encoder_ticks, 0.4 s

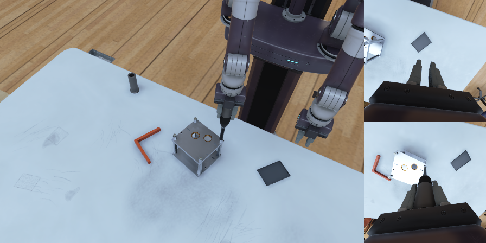R joints -20 23 29 97 0 27 1, 428 -54 1074, 5 2 -100, -34 94 0, 38. L joints 4 11 46 100 0 23 0, 382 211 1049, 0 0 -100, -7 100 0, 22. Torso joints 872. Base. Camera 1017 108 1863, -50 -29 -81, -49 87 0
1819,2309,2379,3153,2043,2360,2055,38,2091,2175,2570,3182,2044,2311,2052,22,872,0,0,2048

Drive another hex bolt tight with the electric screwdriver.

1821,2322,2378,3145,2053,2371,2043,0,2090,2175,2569,3181,2044,2313,2053,22,872,0,0,2048
